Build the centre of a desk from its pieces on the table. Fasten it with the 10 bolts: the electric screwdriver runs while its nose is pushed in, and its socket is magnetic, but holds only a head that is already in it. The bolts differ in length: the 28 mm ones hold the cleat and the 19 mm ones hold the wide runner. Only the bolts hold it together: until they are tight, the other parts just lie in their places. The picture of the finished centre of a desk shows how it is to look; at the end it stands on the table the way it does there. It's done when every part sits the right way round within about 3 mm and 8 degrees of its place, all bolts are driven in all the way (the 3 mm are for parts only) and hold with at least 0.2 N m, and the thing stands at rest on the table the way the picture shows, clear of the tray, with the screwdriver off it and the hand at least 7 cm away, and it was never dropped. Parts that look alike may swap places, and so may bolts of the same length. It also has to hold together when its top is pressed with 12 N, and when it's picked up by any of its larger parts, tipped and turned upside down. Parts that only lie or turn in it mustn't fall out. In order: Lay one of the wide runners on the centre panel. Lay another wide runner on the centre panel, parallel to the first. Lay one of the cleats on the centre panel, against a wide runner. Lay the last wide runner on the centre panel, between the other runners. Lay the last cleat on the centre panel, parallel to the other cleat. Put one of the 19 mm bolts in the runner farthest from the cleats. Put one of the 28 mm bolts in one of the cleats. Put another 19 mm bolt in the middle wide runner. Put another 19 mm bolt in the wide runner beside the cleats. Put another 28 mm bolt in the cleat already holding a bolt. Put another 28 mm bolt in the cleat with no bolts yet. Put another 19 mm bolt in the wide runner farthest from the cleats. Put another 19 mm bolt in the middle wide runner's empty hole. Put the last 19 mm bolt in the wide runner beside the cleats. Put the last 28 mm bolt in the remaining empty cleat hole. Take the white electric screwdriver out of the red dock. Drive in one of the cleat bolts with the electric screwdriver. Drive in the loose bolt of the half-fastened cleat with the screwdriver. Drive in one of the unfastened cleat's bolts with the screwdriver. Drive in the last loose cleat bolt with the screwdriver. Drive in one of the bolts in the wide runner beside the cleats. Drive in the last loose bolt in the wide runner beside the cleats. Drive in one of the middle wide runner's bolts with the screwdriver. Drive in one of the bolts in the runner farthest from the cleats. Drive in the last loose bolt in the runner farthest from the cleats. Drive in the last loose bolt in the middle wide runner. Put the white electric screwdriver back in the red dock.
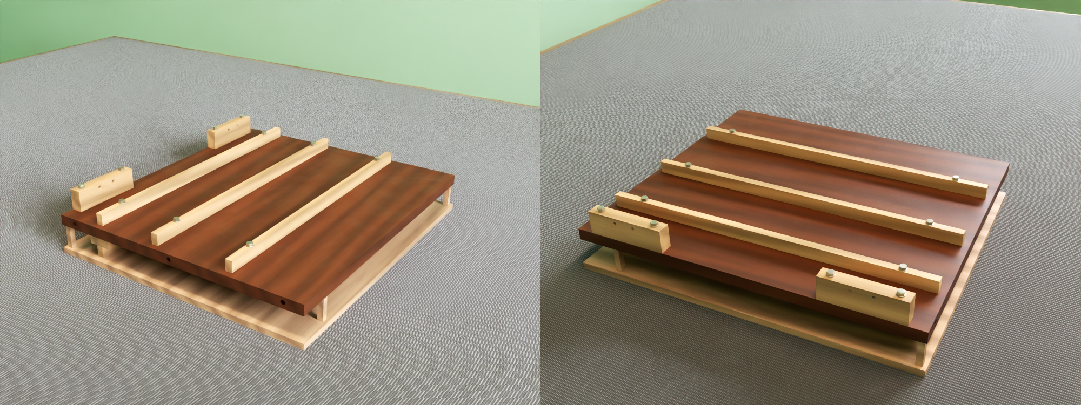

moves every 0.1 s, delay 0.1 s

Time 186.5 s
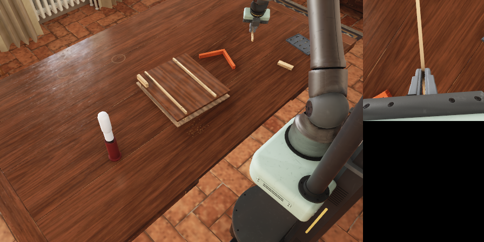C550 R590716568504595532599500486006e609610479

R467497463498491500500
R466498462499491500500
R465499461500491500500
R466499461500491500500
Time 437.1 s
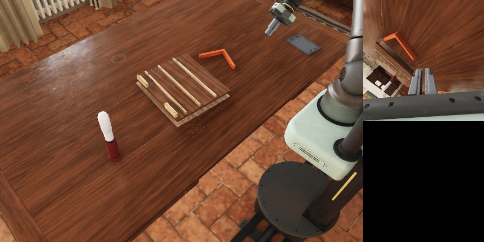C550 R603711555441568457579559485006e663615515

R462497481511488506500
R461498482511487506500
R461499482511487506500
R462499482511488506500
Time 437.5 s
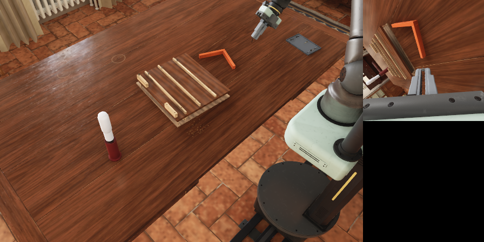C550 R586710547443570458574567511006e658611514

R462498482511488506500
R461497482511488506500
R460497482511487506500
R460497481511487506500
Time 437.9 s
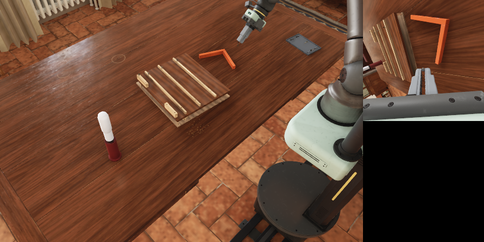C550 R568709539445573459563569536006e652610513

R460496480511487505500
R461496480511487505500
R462497482511487506500
R463497483511487506500
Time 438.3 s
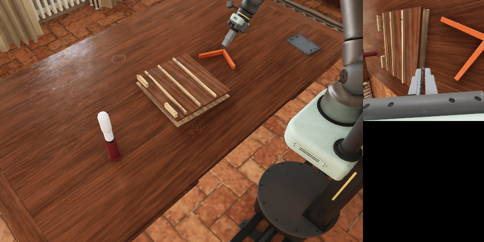C550 R550708531447575461548565560006e642610513

R463497483511487505500
R463496482510487505500
R464495483510487505500
R465495483510486505500
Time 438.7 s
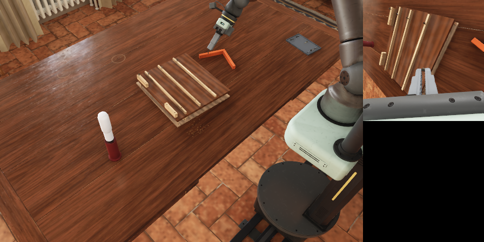C550 R534706523449577462528556578006e633611512

R464496483510486505500
R462497482510486505500
R462498481510486505500
R462498481510486505500
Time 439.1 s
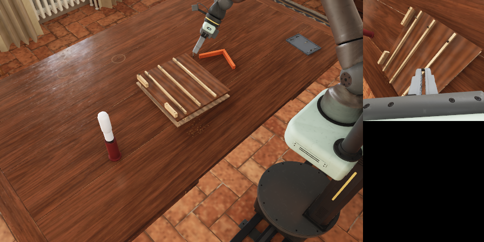C550 R517704515452579463506545589006e621613510

R462498481510486505500
R463497481510486505500
R464496483510486505500
R463497483509486505500
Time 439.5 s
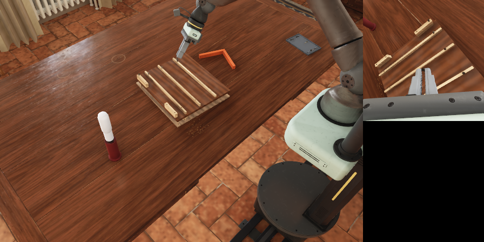C550 R500703507454582465482530594006e608617507

R462500482509486504500
R462502481509486504500
R462504481509486504500
R464508483509486504500
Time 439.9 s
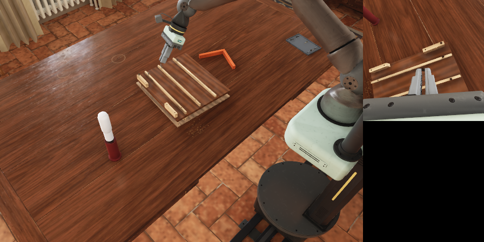C550 R483703499456584467460515590006e594624502

R467511484508487504500
R474514487506490503500
R482517490504493502500
R490518494502497502500
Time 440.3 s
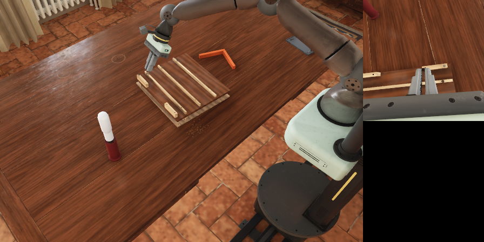C550 R470709493459585468444504583006e581634495

R496518498501499501500
R499514500
R500509501
R501505501
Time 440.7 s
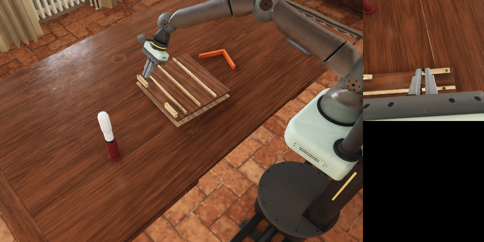C550 R468716492458585468442502581006e578640494

hold
hold
R500500500
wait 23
R501501500
R502502499
hold
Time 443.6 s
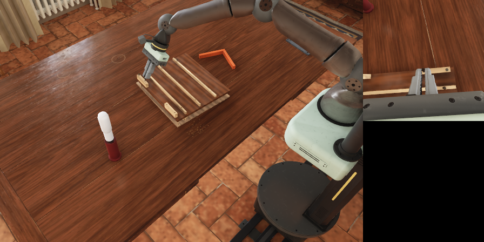C550 R468717492458585468442502582006e578640495

hold
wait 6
R500502500
R500504500
R500504500
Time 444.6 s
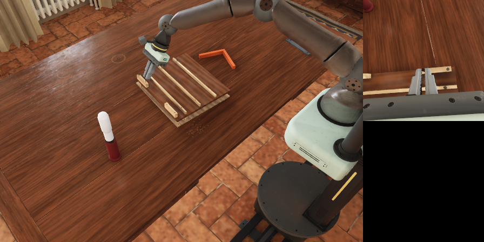C550 R469717492458585468442502582006e578640495

R500502500
R500501500
hold
R500502500
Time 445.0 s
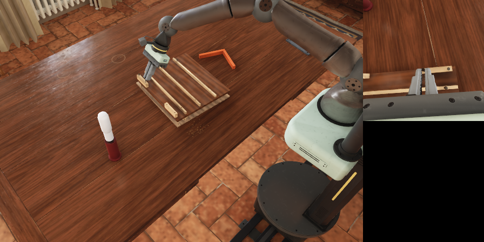C550 R469719492458585468442502582006e578641495

R500503500
R500505500
R500505500
R500505500
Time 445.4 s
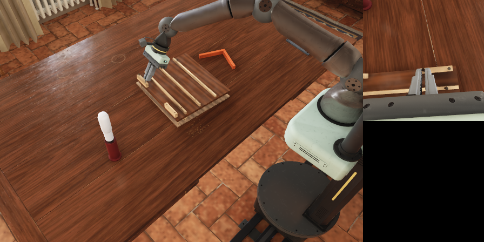C550 R469720492458585469442502582006e578641495

R500505500
R500505501
hold
hold
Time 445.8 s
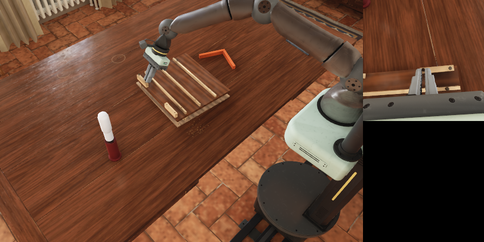C550 R468722492458585469442502582006e577643495

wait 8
R500500499
hold
hold
hold
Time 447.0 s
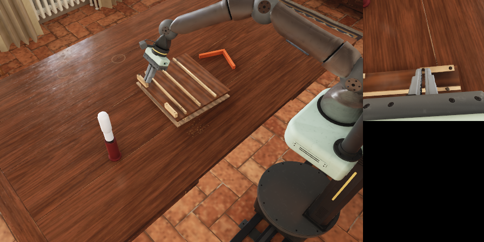C550 R469722492458585469442502582006e577643495

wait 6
R500500500500500500514
R500500500500500500505
hold
hold
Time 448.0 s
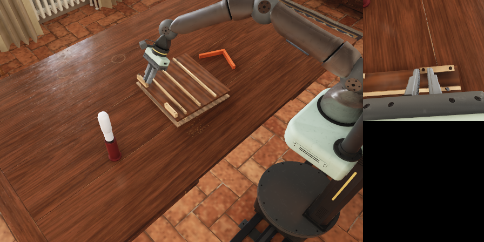C550 R469722492458585469442502582011e577643495

R500499500
R501496501
R501492502
R501488502
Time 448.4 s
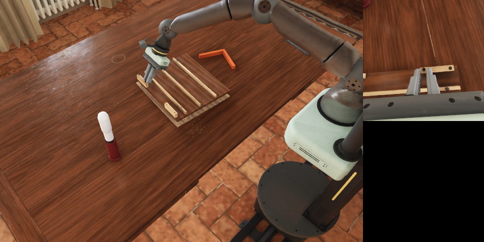C550 R469722492458585469442502582011e577642495

R502483502
R503477502
R503477501
R502482501
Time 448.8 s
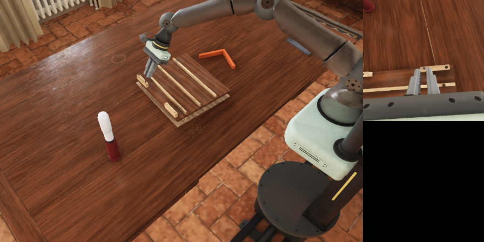C550 R470714493458585469442502582011e579638495

R501489501
hold
hold
hold
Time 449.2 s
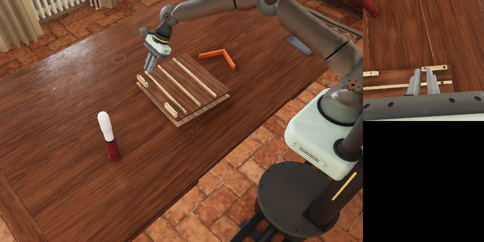C550 R470709493458585469442502582011e580635495

hold
hold
hold
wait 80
R504500501499501500500e505499505
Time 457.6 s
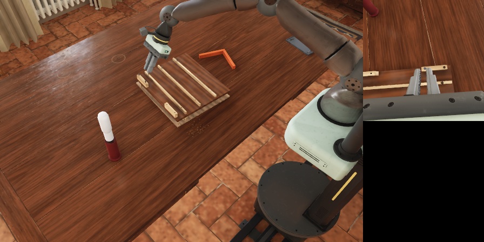C550 R470709493458585468442502582011e580635495

R510499503498503499500
R518497507496507498504
R525496509494510498500
R533495513493512497500
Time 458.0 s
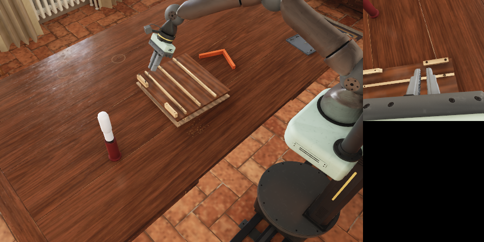C550 R476708495457585468449507586011e584632498

R540494514492514496500
R543494515491515495503
R541495516490514495500
R539497516490514496500
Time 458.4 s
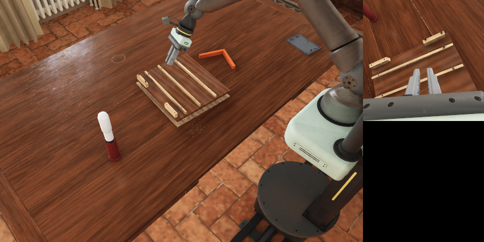C550 R494706502455583467469520593014e599621504

R539499514490515495500
R539501513490515495500
R538504514490514495500
R539505515490514495500
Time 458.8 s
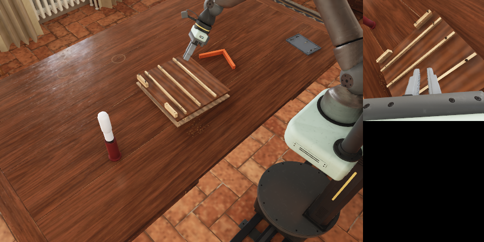C550 R511706508452581465493536593014e614614507

R539504515490514495500
R540502515489514495504
R541502515489514495500
R542503515490513495497
